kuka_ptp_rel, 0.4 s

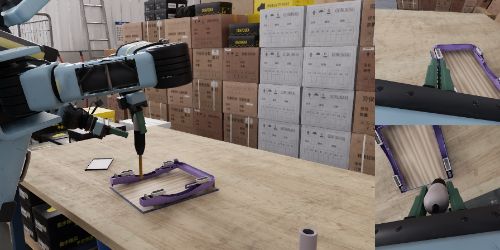R joints 123 46 -95 128 86 -89 96, 417 -180 261, 21 -4 -98, -24 -97 -1, 35. L joints 114 37 -126 123 -11 -53 -70, 527 77 177, 80 -46 -39, -50 -86 0, 4. Torso joints 447. Base. Camera -234 -1089 514, 67 71 -22, 72 -69 -2

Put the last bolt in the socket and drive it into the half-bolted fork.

R: PTP_REL {A1 -2.54, A2 8.11, A3 -1.17, A4 5.07, A5 -3.75, A6 2.14, A7 -7.05}
R: GRIP(0.0)
L: PTP_REL {A1 -0.01, A2 0.02, A3 0.00, A4 -0.06, A5 -0.02, A6 0.07, A7 0.02}
L: GRIP(6.9)
